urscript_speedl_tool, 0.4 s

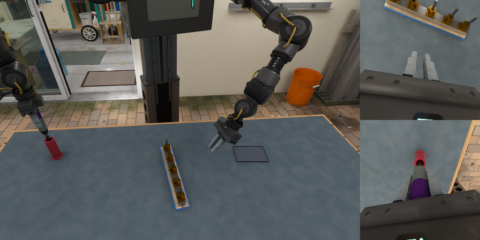R -553 570 669, 0 100 1, -35 0 94, 31. L 144 661 622, -53 82 -21, -37 0 93, 15. Camera 777, 1 64 77, 100 -1 0

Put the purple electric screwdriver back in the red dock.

speedl(in_tool([0.001, -0.001, 0.061, -0.01, -0.01, 0.00]), a=5) # right
rq_move(254) # right
speedl(in_tool([0.000, 0.000, 0.000, 0.00, 0.00, 0.00]), a=5) # left
rq_move(220) # left
